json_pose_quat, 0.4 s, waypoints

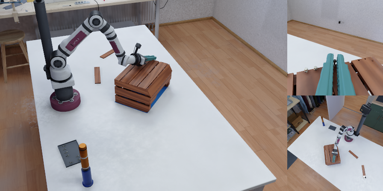R 552 28 184, 88 37 -30, 38 -92 -2, 6. Camera -82 -1475 1144, 28 74 -61, 94 -35 2
{"arm": {"position": [0.552, 0.028, 0.184], "rotation": [0.124, -0.793, -0.152, -0.577], "gripper": 0.006}}

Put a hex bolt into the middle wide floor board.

{"arm": {"position": [0.552, 0.028, 0.181], "gripper": 0.000}}
